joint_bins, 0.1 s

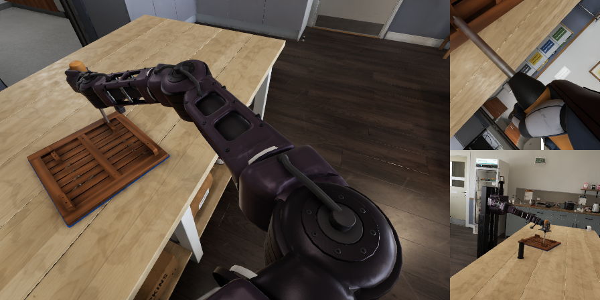R joints 87 27 -107 51 7 -30 5, 786 -265 946, 70 -70 -12, 67 71 -21, 0, tips 31 49 89, 16 30 70, 5 28 68, -7 21 63, -17 24 65. Torso joints 585. Base. Head -51 50. Camera 101 -62 1302, 41 -50 -77, -77 -63 0

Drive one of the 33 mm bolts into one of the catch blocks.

128 128 128 128 128 128 128 0 128 128 128 128 128 128 128 128 128 128 128 128 128 128 128 128 128 128 128 128 128
